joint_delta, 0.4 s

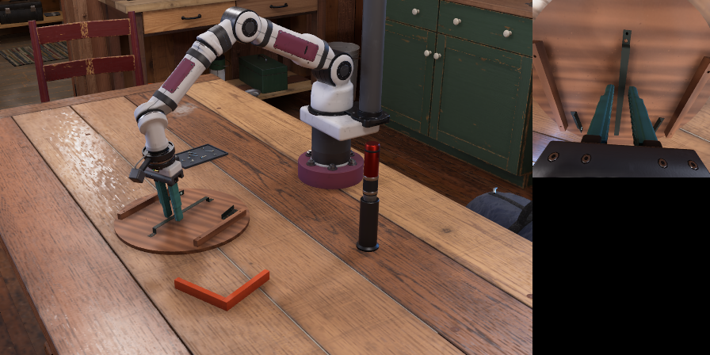R joints -6 56 74 -23 69 144, 458 35 791, -16 -7 -98, 42 -91 0, 22. Camera 964 1347 1509, -45 -79 -41, -86 50 -2

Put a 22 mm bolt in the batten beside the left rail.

R508475512491516488500
